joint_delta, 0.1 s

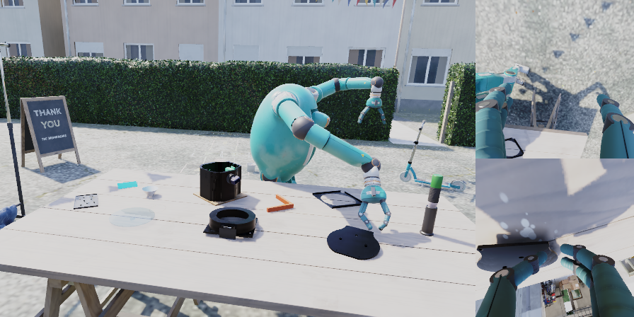R joints 52 73 -67 78 46 -68 31, 494 -602 54, 20 -57 -80, 98 10 18, 20, tips 0 -20 145, 12 17 146, -12 16 146. L joints 79 93 -60 108 -76 94 55, 398 389 302, 1 0 -100, 94 34 1, 126, tips 0 75 145, 12 -74 147, -12 -74 147. Torso joints 486. Base. Camera 474 -1817 587, -39 88 -26, 91 41 3

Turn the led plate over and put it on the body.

R468505534558457424768525t500489500i500514500m500515500 L499499499499499500500500 B500500500
